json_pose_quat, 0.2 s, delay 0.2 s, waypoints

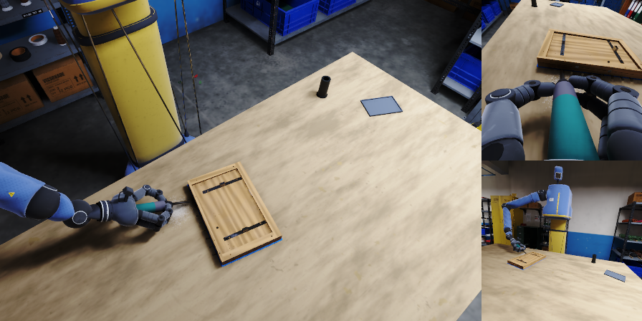R 579 -225 43, 19 86 -48, 98 -19 5, 19, tips 0 -21 157, 15 20 158, -15 20 158. Base. Camera 1115 -348 954, -47 37 -80, 61 79 1
{"arm": {"position": [0.579, -0.225, 0.043], "rotation": [0.307, -0.654, -0.559, -0.407], "gripper": 0.019, "thumb": [0.000, -0.021, 0.157], "index": [0.015, 0.020, 0.158], "middle": [-0.015, 0.020, 0.158]}, "base": [0.000, 0.000, 0.000]}

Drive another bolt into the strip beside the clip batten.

{"arm": {"position": [0.579, -0.223, 0.040], "rotation": [0.319, -0.645, -0.547, -0.427], "gripper": 0.004, "thumb": [0.000, -0.007, 0.150], "index": [0.015, 0.008, 0.153], "middle": [-0.015, 0.009, 0.153]}, "base": [0.000, -0.001, 0.000]}
